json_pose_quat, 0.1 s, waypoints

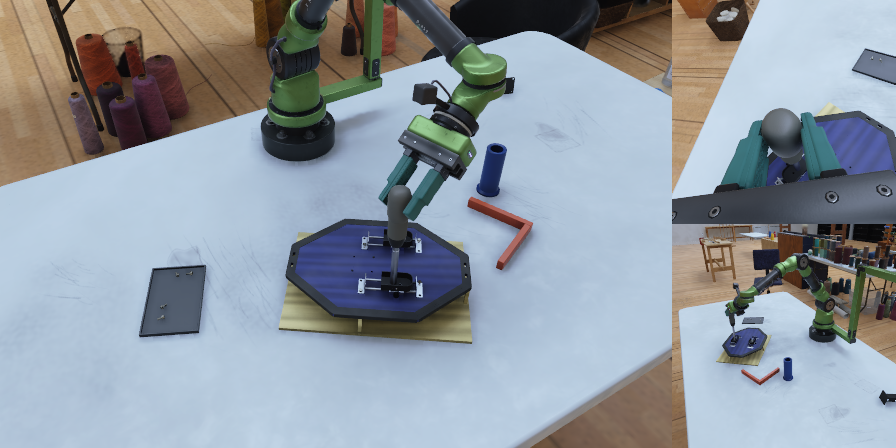R 519 -87 232, 23 -78 -58, -96 -28 -1, 34. Camera 1015 -469 768, -64 36 -68, 49 87 -1
{"arm": {"position": [0.519, -0.087, 0.232], "rotation": [0.270, 0.711, -0.535, 0.368], "gripper": 0.034}}

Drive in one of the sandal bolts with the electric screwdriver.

{"arm": {"position": [0.519, -0.086, 0.226], "rotation": [0.269, 0.712, -0.535, 0.366], "gripper": 0.024}}
